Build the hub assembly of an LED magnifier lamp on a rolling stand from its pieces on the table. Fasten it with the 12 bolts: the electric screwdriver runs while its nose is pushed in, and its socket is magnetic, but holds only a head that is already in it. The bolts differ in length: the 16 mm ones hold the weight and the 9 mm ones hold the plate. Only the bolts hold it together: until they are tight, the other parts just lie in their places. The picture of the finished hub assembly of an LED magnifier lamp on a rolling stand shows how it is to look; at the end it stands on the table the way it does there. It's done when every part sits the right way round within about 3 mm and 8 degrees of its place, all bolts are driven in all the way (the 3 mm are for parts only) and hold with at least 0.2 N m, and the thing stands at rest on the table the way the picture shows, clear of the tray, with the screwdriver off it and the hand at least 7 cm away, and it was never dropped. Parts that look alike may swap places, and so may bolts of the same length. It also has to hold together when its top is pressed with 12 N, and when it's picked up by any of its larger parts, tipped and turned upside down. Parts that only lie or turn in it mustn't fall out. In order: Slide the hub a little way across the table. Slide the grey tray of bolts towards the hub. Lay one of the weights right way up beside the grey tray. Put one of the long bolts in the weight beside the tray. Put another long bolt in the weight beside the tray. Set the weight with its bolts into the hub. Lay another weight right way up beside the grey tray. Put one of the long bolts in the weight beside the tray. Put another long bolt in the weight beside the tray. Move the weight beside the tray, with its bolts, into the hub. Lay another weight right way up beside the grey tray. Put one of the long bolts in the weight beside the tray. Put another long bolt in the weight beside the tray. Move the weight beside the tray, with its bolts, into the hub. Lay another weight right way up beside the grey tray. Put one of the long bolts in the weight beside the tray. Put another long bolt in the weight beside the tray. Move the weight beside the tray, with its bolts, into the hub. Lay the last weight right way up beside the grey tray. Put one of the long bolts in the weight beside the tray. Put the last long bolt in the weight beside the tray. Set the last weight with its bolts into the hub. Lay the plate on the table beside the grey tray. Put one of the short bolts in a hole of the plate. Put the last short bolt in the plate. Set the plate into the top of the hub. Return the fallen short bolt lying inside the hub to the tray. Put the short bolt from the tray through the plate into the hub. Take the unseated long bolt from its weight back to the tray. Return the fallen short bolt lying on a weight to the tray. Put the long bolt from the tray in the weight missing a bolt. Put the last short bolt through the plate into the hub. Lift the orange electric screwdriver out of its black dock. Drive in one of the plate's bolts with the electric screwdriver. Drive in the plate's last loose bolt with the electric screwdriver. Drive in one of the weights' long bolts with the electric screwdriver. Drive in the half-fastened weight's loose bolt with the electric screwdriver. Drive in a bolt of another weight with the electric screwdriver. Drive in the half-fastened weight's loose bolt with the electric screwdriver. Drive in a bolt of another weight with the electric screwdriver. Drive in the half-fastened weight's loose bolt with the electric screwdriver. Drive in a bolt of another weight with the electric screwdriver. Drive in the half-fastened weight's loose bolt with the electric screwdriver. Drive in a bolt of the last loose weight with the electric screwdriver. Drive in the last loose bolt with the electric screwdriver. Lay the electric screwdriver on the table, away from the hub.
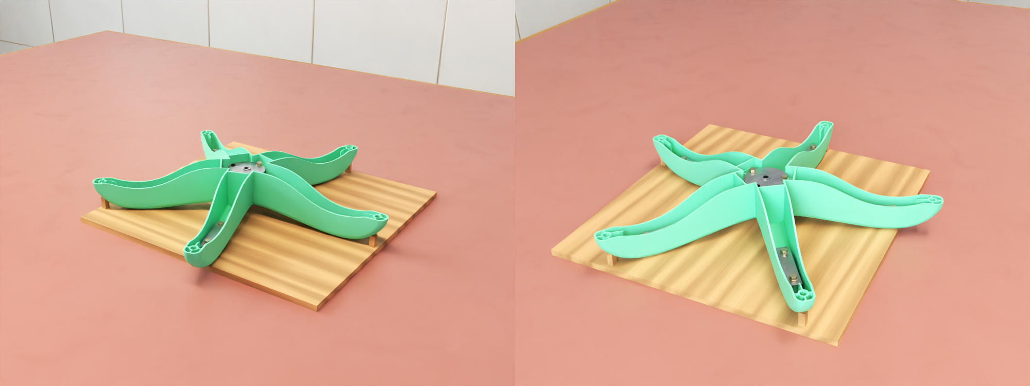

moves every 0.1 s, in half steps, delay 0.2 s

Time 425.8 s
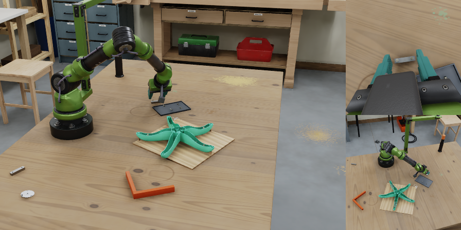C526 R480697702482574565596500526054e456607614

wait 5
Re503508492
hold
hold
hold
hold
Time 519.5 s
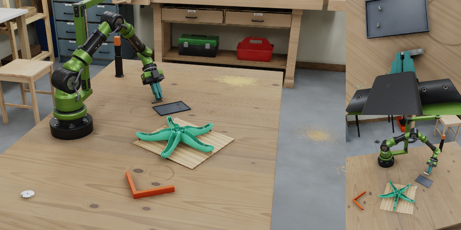C526 R484703705530580447413500451006e438607684

hold
hold
hold
hold
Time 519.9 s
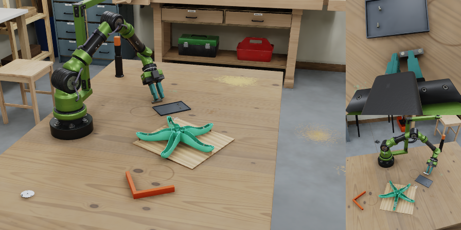C526 R484703705530580447413500450017e437607684

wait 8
R500498500
R500488500
R498480499498500499540
R494482491494500498540
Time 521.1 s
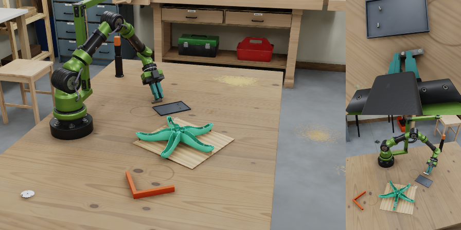C526 R484702705530580447413500450013e437607684

R489484483492500497540
R487486479492500494540
R488488482492500494540
R494494491495500497527
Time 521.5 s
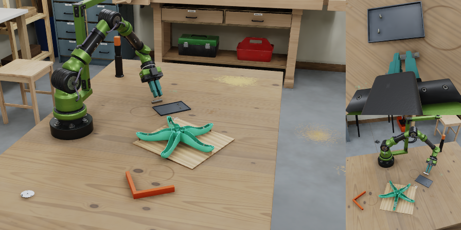C526 R482698702532576444413500450027e435604683

hold
hold
hold
hold
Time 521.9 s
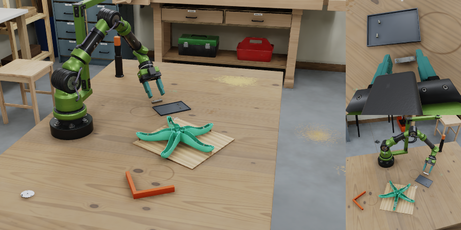C526 R481697701533574442413500450054e435603682

hold
hold
hold
hold
Re508502496
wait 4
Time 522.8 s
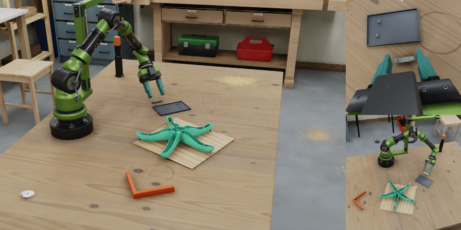C526 R481697701533574442413500450054e436604682

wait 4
R501500498500500500496
R503504492
R506508487
R506512492500502500506
R502512497
R500508500
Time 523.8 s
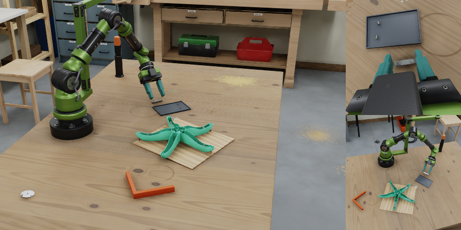C526 R482699699533574442413500451050e437604682

R500504500500500500496
hold
hold
R499500502500500500496
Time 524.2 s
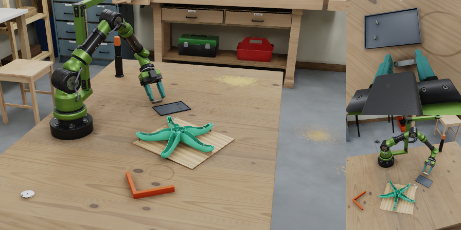C526 R482700699533574442413500451050e437605682

hold
R500500500500500500496
hold
R500500500500500500496
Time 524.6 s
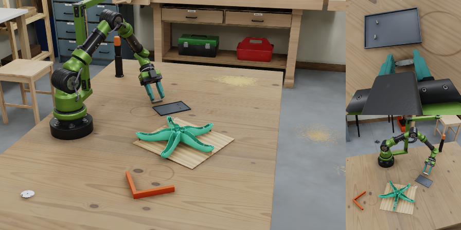C526 R482700699533574442413500451039e437605682

hold
hold
hold
hold
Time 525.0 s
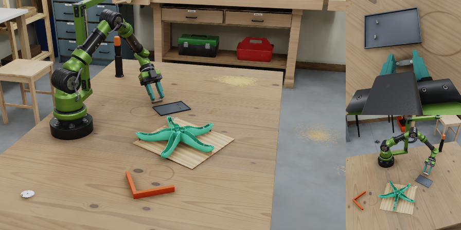C526 R482700699533574442413500451038e437605682

hold
hold
hold
hold
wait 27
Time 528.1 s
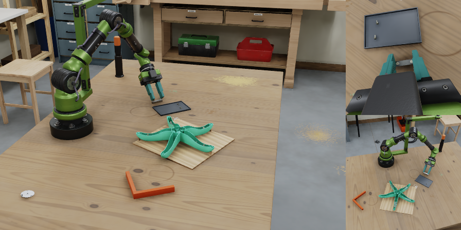C526 R482700699533574442413500451038e437605682

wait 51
R500496500
R500476500
R501454498
R505438489500506500500
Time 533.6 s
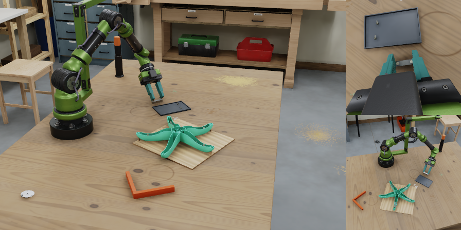C526 R482699699533574442413500451038e437605682

R508432477499514502500
R512438460499524502500
R516448448499532502500
R517464442499536502500
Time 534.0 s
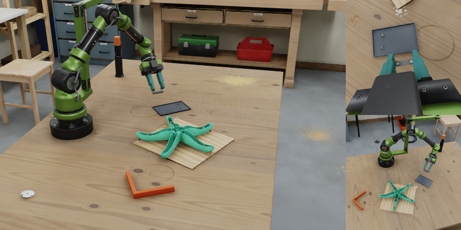C526 R483684694526574439408499460038e434597676

R518476440499536502500
R516486441499536502500
R514492440499536502500
R514496440501536503500
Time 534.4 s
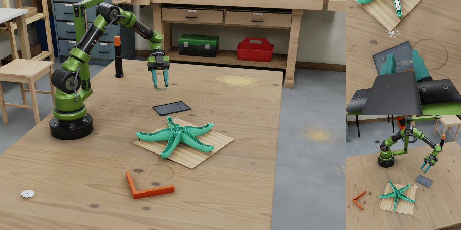C526 R487678683510575434401498483038e436596672

R513498441501536503500
R513500441499536502500
R513500441500534500500
R512500443500534500500
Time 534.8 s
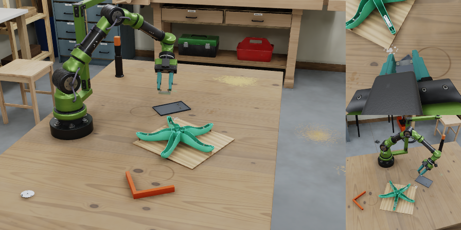C526 R490678670490575434401496511038e441597668

R510500442501536503500
R508500441501536503500
R508500441502536501500
R507500442500536500500
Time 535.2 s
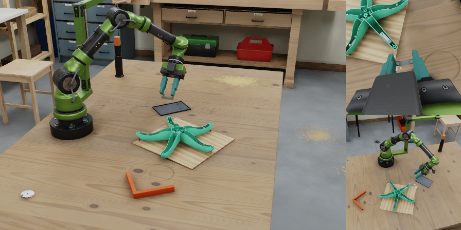C526 R492678655469574441409495540038e447599661

R506500441499536502500
R506500441501534503500
R506500441502534501500
R506500441502536501500
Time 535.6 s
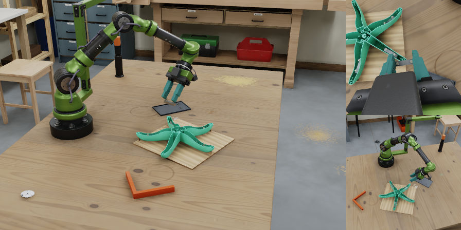C526 R494678644455574450421494561038e451601657

R503500442502536501500
R503500442502536501500
R503498442502536501500
R500500442502534501500
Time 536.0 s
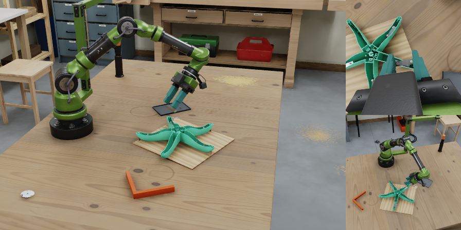C526 R495678629442574467444492582038e457605647

R500500442500534500500
R500500442500536500500
R498500441502536501500
R497500443502536501500
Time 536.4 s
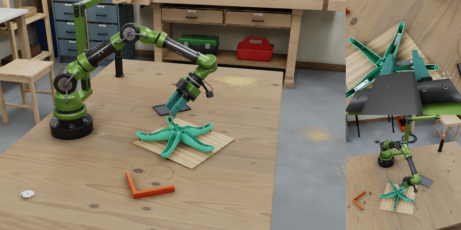C526 R495678618435574483465491593038e460607640

R497500443502536501500
R498504441502534501500
R497506443503534499500
R497510443501536498500
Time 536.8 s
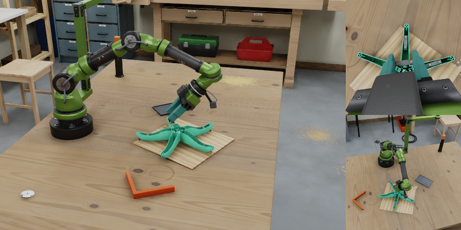C526 R495678604433574505495489599038e464614627

R497516443500536500500
R496530445502534501500
R495540446503534499500
R494538455501528498500
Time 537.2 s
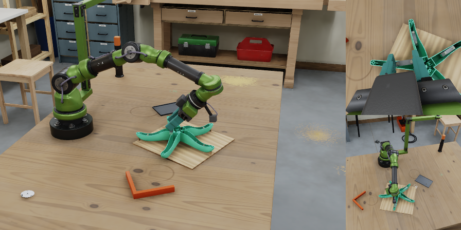C526 R494681593436574521519488598038e464619618

R496532466500520500500
R499518483500510500500
R499506494
hold
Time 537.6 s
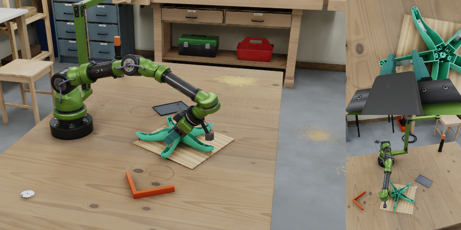C526 R493689584441573534537487592038e465628607

hold
Re511510519
hold
hold
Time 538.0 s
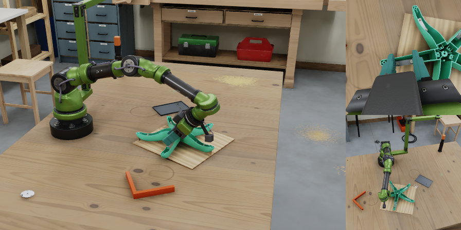C526 R493689584441574534537487592038e465629608

hold
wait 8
R493506503
R487512506
R489516505
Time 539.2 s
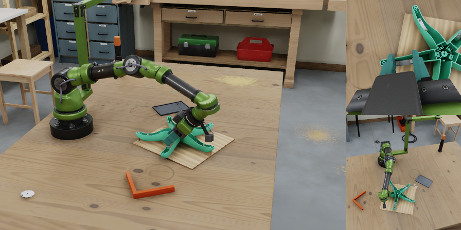C526 R493689584441574534537487592038e466629610

R496520502
R500520500
R500518500
R500514500
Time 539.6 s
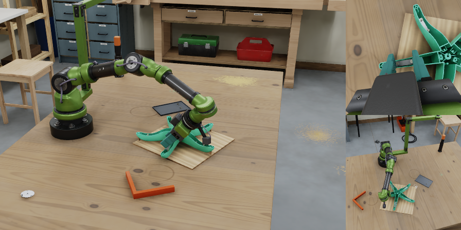C526 R491693585441574534537487592038e467629611

R500510500
R500506500
hold
hold
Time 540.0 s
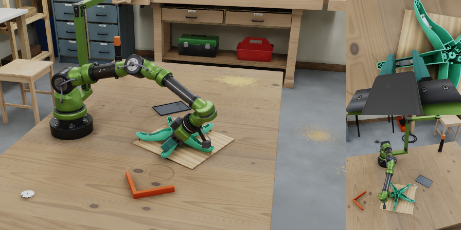C526 R491696585441574534537487592038e467630611

hold
hold
R500500500500500500515
R500500500500500500507
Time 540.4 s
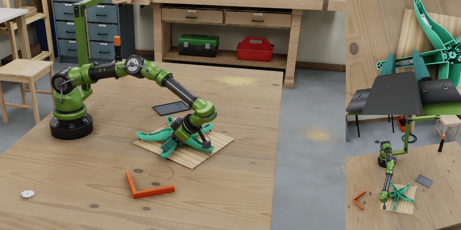C526 R491696585441574534537487592038e467630611

hold
hold
hold
hold
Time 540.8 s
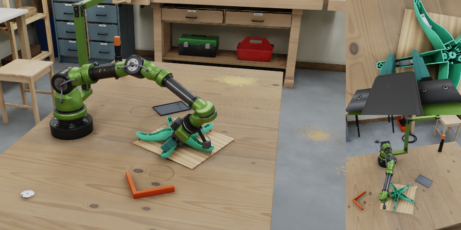C526 R491696585441574534537487592038e467630611

hold
hold
R500500500
R500498500
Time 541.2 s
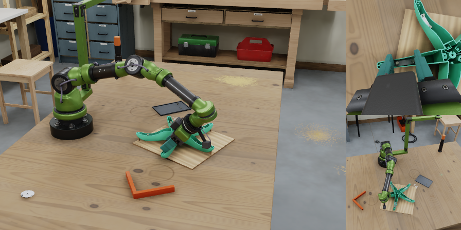C526 R491696585441574534537487592045e467630611

hold
hold
hold
hold
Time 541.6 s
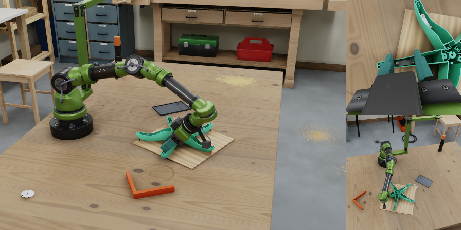C526 R491695585441574534537487592045e467630611

hold
hold
hold
hold
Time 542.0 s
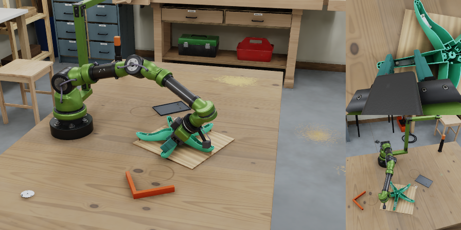C526 R491695585441574534537487592045e467630611

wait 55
R500498500
R500478500
R497458498498500499539
R478460478496498495500
R457472457496498492500
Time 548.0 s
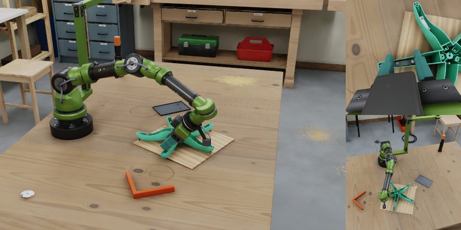C526 R491692585442574534537487592045e467629611

R438488442493496488500
R429500438493494486500
R426504438493494486500
R424504437490496486500
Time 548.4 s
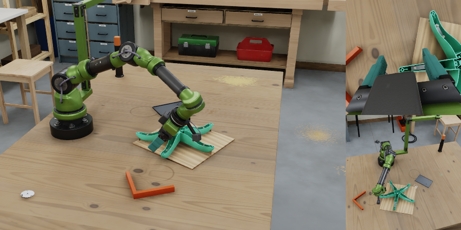C526 R481687575447579529534488593084e463619612

R424502437490496486500
R424502442493494486500
R421504445493494486500
R420504444493496486500
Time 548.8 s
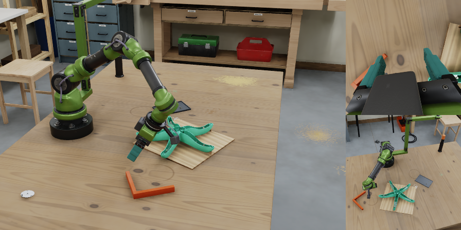C526 R462688560456587522528491595084e455607611

R419502448493496486500
R417502452493494486500
R416504453493494486500
R416504456493496486500
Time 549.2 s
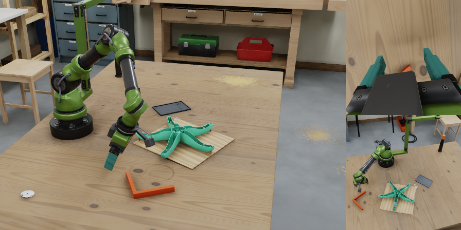C526 R446689549464592516525492597084e449602607

R415502458493496486500
R413502461494494484500
R412502465494494484500
R411502467493496486500
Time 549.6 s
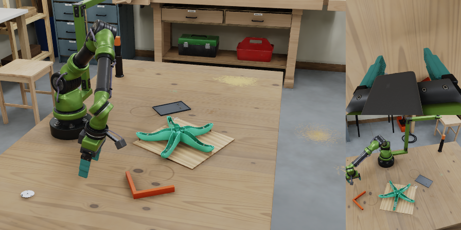C526 R427690539475596511520495598084e440597602

R410502469494496484500
R411502472494494484500
R411502472494494484500
R411504474494496484500
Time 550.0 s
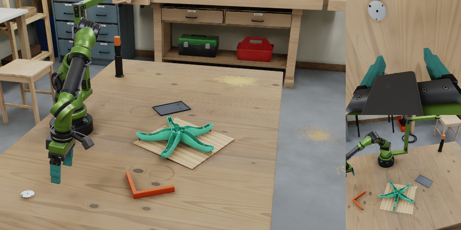C526 R407690532487599506516497599084e429594595

R418512479494496487500
R429524484495496489500
R455538492497498493500
R485544497
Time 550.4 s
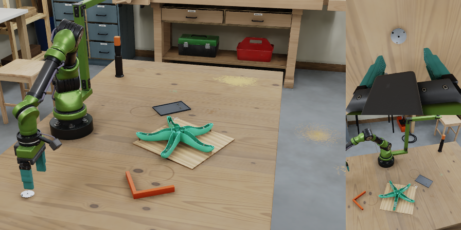C526 R387693527499600501512499599084e413594586

R500532500
hold
hold
hold
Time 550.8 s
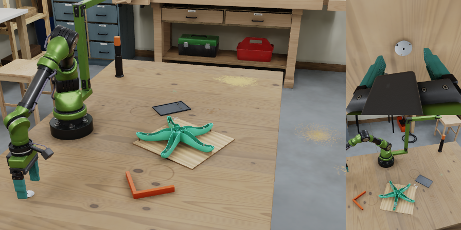C526 R385700526500600500512500599084e412597583

R500500500e516506498
hold
hold
hold
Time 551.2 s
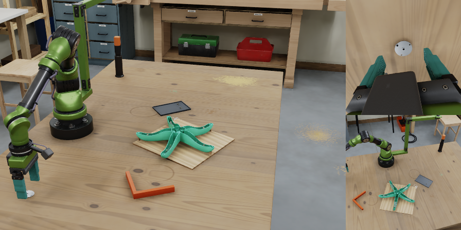C526 R385700526500600500512500599084e414597583

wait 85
R500500500500498500496
R499500502500492500500
R497500501498482499496
R497498501498474499500
R497498501500470500496
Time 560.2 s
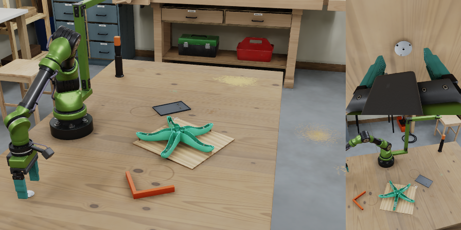C526 R385700526500600500507500600082e414597583

R497498501500466500500
R494498501500466500496
R496500502500466500496
R497500501500464500500
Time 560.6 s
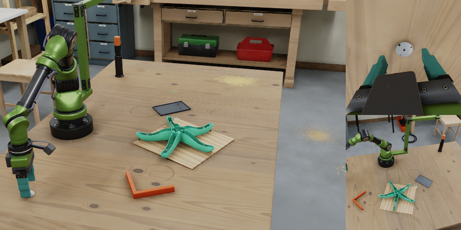C526 R384699526500600500483500599076e411596583

R497498501500464500500
R494498501500466500496
R496502502500468500500
R497506501500470500496
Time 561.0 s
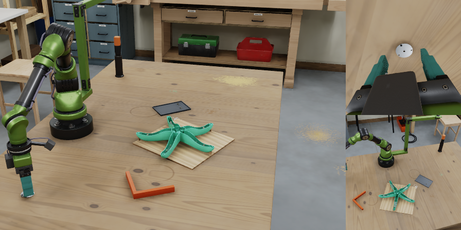C526 R383699527500600500457500590068e408595584

R497518501500478500500
R500530500500490500496
R500530500500496500500
R499520502500500500496
